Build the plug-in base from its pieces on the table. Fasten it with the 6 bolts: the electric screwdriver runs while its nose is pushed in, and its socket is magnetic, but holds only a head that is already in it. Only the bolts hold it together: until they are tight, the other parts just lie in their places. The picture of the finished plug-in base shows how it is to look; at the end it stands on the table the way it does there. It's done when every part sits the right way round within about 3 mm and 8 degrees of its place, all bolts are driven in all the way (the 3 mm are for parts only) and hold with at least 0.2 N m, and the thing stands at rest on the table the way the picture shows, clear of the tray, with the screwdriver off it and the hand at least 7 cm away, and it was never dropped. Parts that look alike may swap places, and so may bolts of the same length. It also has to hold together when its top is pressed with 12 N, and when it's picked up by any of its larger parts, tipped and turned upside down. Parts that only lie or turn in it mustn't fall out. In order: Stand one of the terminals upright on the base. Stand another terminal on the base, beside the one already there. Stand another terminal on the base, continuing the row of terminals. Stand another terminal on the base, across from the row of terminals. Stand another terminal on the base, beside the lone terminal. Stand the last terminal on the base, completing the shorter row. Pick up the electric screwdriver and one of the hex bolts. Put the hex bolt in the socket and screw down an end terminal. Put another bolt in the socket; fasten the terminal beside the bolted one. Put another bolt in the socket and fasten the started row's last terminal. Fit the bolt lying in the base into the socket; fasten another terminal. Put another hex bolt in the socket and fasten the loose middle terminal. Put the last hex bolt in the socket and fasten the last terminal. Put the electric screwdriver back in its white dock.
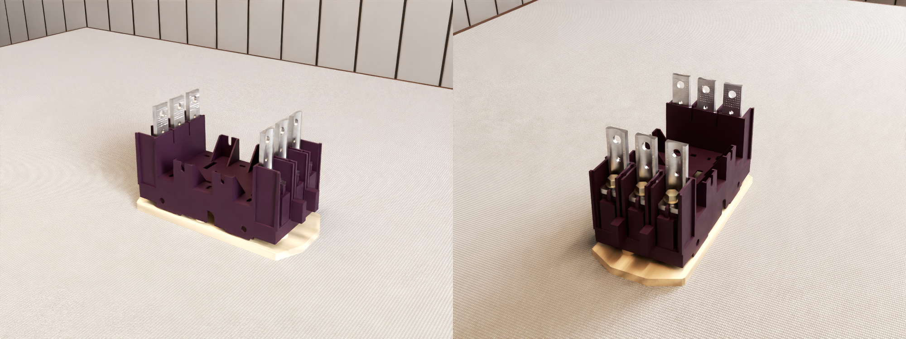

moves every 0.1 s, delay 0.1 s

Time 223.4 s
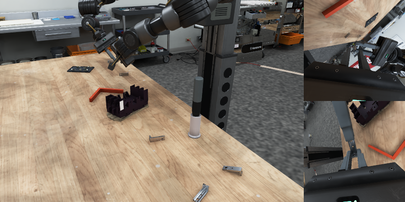C526 R457590555560576476424546453017e434518629 L459586546476548585438425525023e529520465

L499502504
L500501502
hold
L500499500500500501476
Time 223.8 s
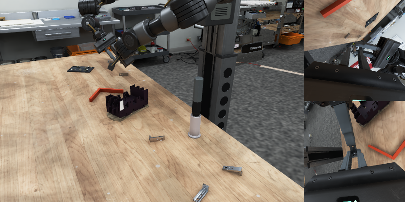C526 R457590554560576476424546453017e434518629 L459586548476548585438425525023e528521465

hold
L500500500
hold
hold
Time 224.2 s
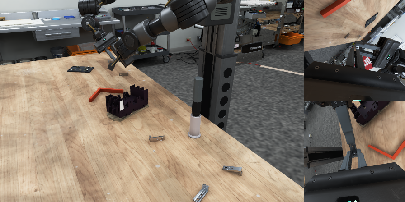C526 R457590555560576476424546453017e434518629 L459586548476547585439425525004e528521465

hold
R501500500500500500517
hold
hold
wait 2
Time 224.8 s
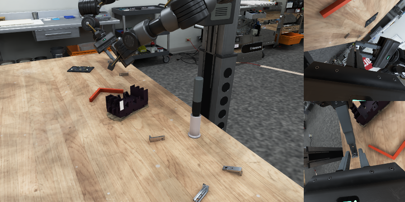C526 R457590554561576476424546453034e434518629 L458586548476547585439425525004e528521465

hold
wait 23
R499498501
R496495502
R493491503
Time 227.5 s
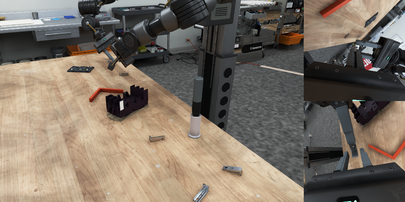C526 R456589555561576476424546453034e434517629 L458586548476547585439425525004e528521465

R490488504
R489487506501502500500 L500500500500500499500
R489489510503504500500 L500500498500499498500
R492494514507507501500 L499500495498498495500
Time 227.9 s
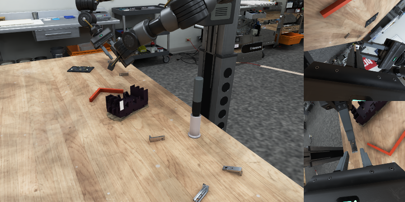C526 R452585557560576476423546456034e433513632 L458586548476548585438425524004e528521465

R496502518511511502500 L499500491496496491500
R500508521513515502503 L499500486495493487500
R503512524516519503500 L500501481493490483500
R504515527518522504497 L499501477491488480500e495477501
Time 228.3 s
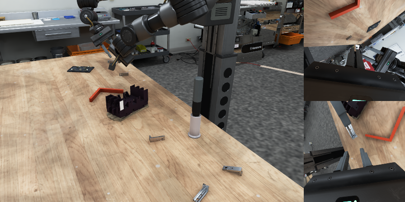C526 R451587566552583479415550483037e431515639 L458587542477558578423440522004e528516465

R504516527517524504500 L498502474489486478500
R504517528516524504493e497504522 L498503472489484478500
R503516528516525505500 L498504472488482479500
R503515528515525505500e498501518 L498502471488481480500e490478507
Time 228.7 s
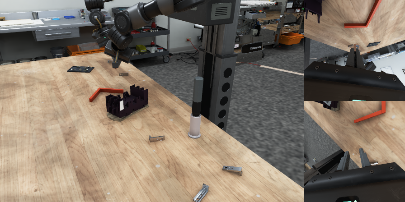C526 R453594578540590484413543526030e430517649 L457588530482576563405470509004e525507466

R504516527514526505500e499498516 L498500471488480481500
R505517528513526506496 L499500471487480482500
R504516529512527507500 L499500471487479483500
R503517529511527507500 L499501471487478484500
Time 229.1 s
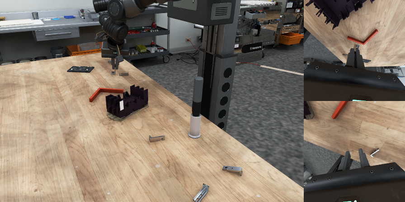C526 R454601590526596489428527564026e430518656 L457588517488589543402496482004e520499470

R503517528510527507500e500503510 L499501470486477486500
R503517528510528507497e499497507 L499501470485477487500
R503516529509528507500 L499501470485476489500
R503516527507526508500 L499501472485477490500
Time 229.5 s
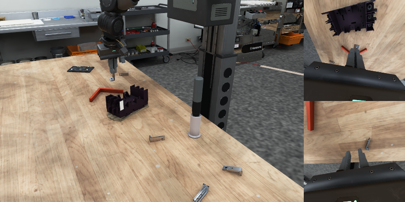C526 R455608602512599495458510590023e430519660 L456589504495598521414506449004e515495475

R503519524505523508500e501505502 L499503475486479492500
R503520520504520506500e500501497 L498506479488482495500
R503518515503515505500 L499512483491486497500
R502515510502510503503 L499515487494491498500
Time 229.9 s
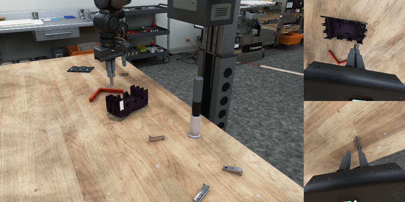C526 R457617611502600499486501599023e430522660 L456591495500600503432502427004e510495480

R501511505501506502500 L500516492496495498500
R500508503 L501514497
R500504501500500500496 L500511500499499500500
L500507500
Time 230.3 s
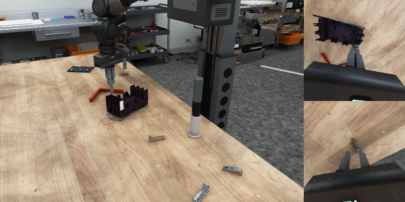C526 R457620613500600500491500600026e431525660 L456597493502600499435501424004e508500482

hold
hold
hold
hold
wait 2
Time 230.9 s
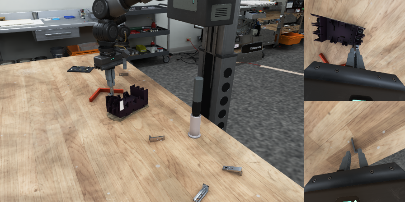C526 R457620613500600500491500600022e431525660 L456598493502600499435501424004e508500482

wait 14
L500500500
L500501500
L499503500
L499504500
L499504500
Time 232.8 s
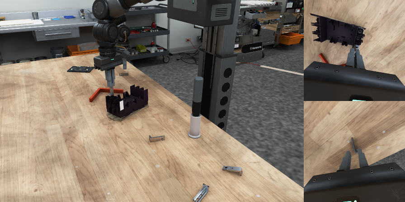C526 R457620613500600500491500600022e431525660 L455599493502600499435501424004e508501483

L499505500
L499505500e498500502
L500505501
L501504502
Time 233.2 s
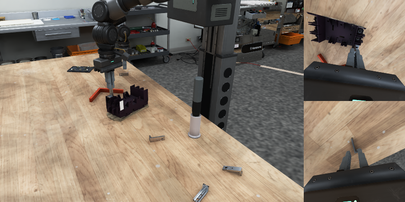C526 R457620613500600500491500600022e431525660 L455601493502600499435501424004e507502484

L501505502
L501505501
L500505500
L500505500
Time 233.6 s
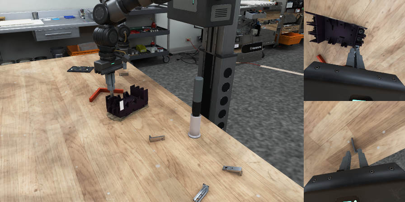C526 R457620613500600500491500600022e431525660 L455603493502600499435501424004e507503484

L500506500
L500506500
L500504500
L500500500
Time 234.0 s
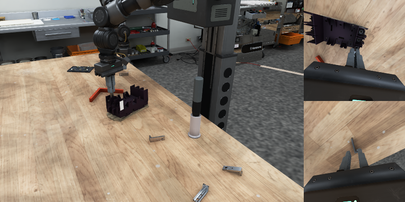C526 R457620613500600500491500600022e431525660 L455605493502600499435501424004e507505484

hold
hold
hold
hold
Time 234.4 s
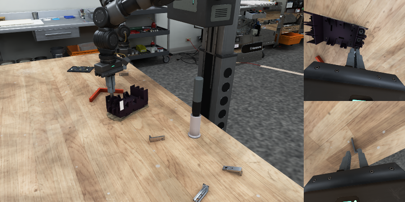C526 R457620613500600500491500600022e431525660 L455605493502600499435501424004e507505484

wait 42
L500500500500500500514
hold
hold
hold
hold
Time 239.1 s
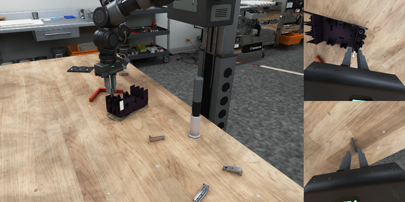C526 R457620613500600500491500600022e431525660 L455605493502600499435501424018e507505484

R500502500 L500498500
R500504500 L500495500
R500508500 L501490500
R499512499 L501485500
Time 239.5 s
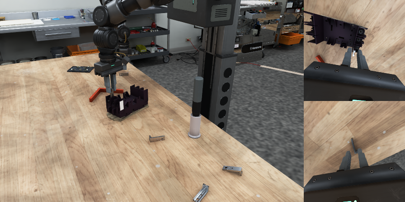C526 R457622613500600500491500600022e431526660 L455603493502600499435501424018e507503484

R499515500 L501482501
R499516501 L500482501
R500515501 L500485500
R500512500 L500490500
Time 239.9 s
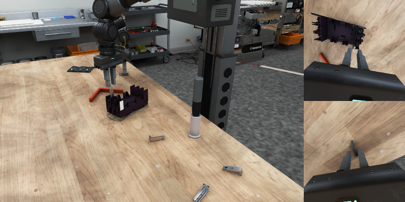C526 R456629613500600500491500600022e432531661 L455596494502600499435501424018e508499483

R500508500 L500494499
R500506500
R500504500
hold
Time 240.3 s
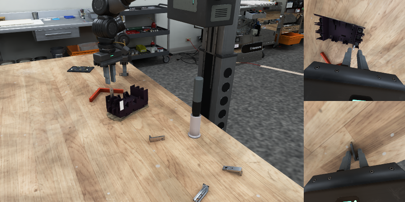C526 R456631613500600500491500600022e433533661 L455595493502600499435501424018e508498483

hold
R500499500500500500478
hold
hold
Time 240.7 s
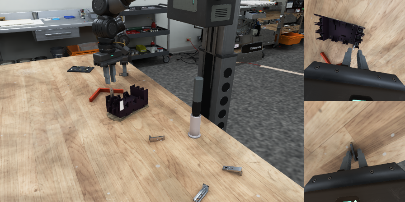C526 R456631613500600500491500600005e433533661 L455595493502600499435501424018e508498483

hold
hold
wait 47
R500499500 L500499503501501500500
R500496499 L499499508503503500500
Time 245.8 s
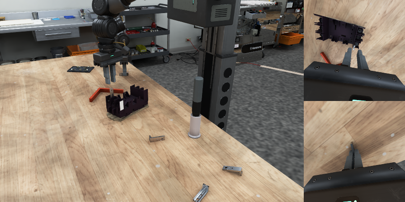C526 R456631613500600500491500600004e433533661 L455595494502600500435501424018e508498483

R500491498500499500500 L498498515507506500500
R501486498499498500500 L496497524510509500500
R500481496498495500500 L494495533514512500505
R497477493497491501500 L492494543518516501500
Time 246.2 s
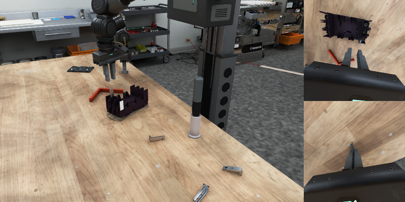C526 R456626611500600498487502599004e432529661 L454594503503599514426511434018e507499483

R494475489495486501500 L491492550521518503503e495505506
R493476486494481502500 L492491552523518504500
R493477483493478503500 L491489553523518505500
R493478482492476504500 L489489554523518507500
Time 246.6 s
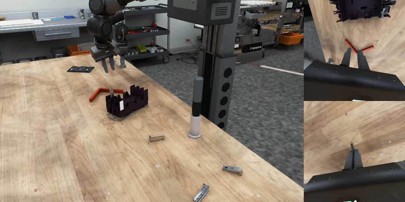C526 R454616606499599490462509592004e431522663 L450590525506590543411524462021e505502487

R491478481491475505500 L487488554524517509500
R490480482491475506500 L488489554524516510500
R490480481492475506500 L490488554524515511500
R492479481492475507500e498488506 L490487552523513512506
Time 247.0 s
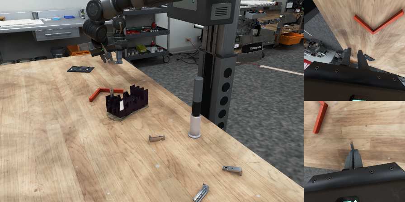C526 R449607598497597477431515571004e430517666 L445585548508572569402519492021e501509492

R492477480492476508500 L492489549522511512503e496523510
R492477481492476509500 L495493545519509511500
R491477481492476510500 L497496538514506509500
R492480483492477510500 L499501530510504506500
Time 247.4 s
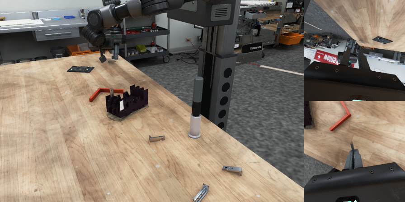C526 R446597589495593464409510540004e430512669 L442582567510552585400503509024e499519497

R493481484493480510500 L499502521506502504500
R494484487494483508500 L499503513
R495488490496487507500 L500503507
R497492493497492505500 L500502503501500500500
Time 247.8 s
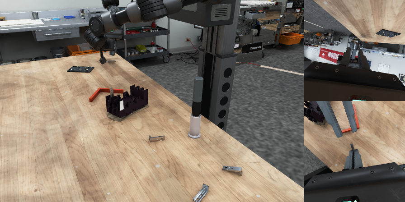C526 R443590584494589455401501515004e430510671 L442583574509548587401499511024e499522500

R499495496498496503500
R500498498499498501500
hold
R500500500
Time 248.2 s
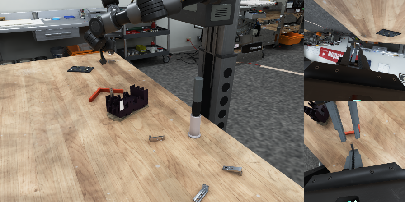C526 R443589583494588453401498511004e430510672 L442583574510547588401499512024e499523500

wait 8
L500500501
L500501503
L501503506
L501504508
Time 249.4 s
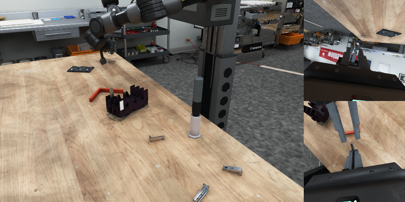C526 R443589583494588453401498511004e430510672 L442584575510547588401499512024e498523501

L502504510
L502504510
L501503507
L500502504
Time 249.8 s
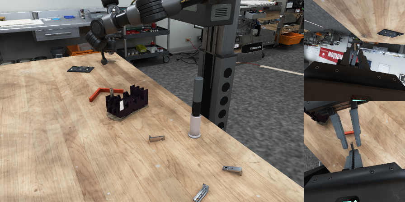C526 R443589583494588453401498511004e430510672 L442585579510547588401499512024e498525503

hold
hold
L501500500500500500476
hold
hold
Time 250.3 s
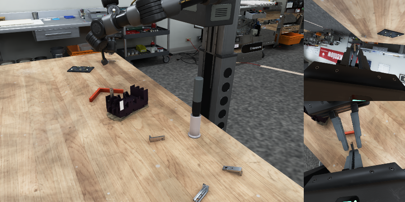C526 R443589583494588453401498511004e430510672 L442586580510547588401499512021e498525503

hold
hold
hold
R500500500500500500518
hold
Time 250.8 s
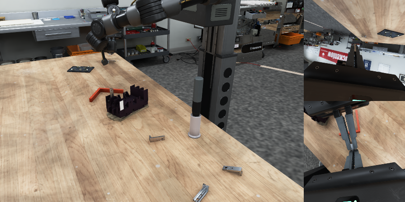C526 R443589583494588453401499511004e430510672 L442586580510547588401499511004e498525503

hold
hold
hold
R501499500
hold
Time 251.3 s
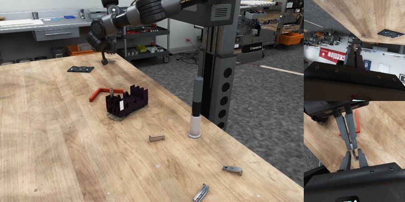C526 R443589583494588453401499511022e430510672 L442586579510547588401499512004e498525503

hold
R500500500
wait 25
R501497501
R501493503
R501488506
